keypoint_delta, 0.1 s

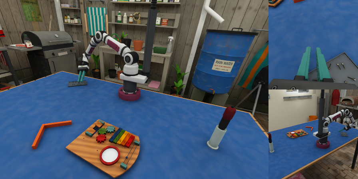R -410 425 925, 0 63 -78, -98 17 14, 14. Camera 485, 3 46 89, 100 -7 0

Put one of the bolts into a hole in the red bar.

R508513542465496495465489501
